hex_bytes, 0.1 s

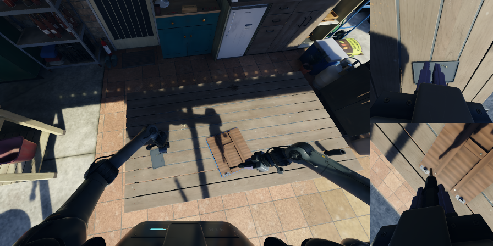R 375 777 36, -29 95 -11, 37 22 90, 29. L -151 919 144, -3 99 -15, 15 -15 -98, 10. Base. Head 0 69. Camera 1002, 0 93 36, 100 0 0

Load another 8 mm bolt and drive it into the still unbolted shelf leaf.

6F786177E79573F6B2FFF7A88338308487D6993E55800800800800800
